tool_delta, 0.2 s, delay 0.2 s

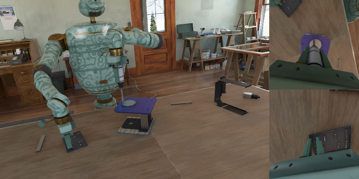R -350 506 734, 0 100 0, -48 0 87, 15. L -100 267 917, 0 100 0, 41 0 91, 36. Base. Camera 537, -3 34 94, 100 9 0

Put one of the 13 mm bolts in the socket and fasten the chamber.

R500499500 L500500499500500500490 B500500500
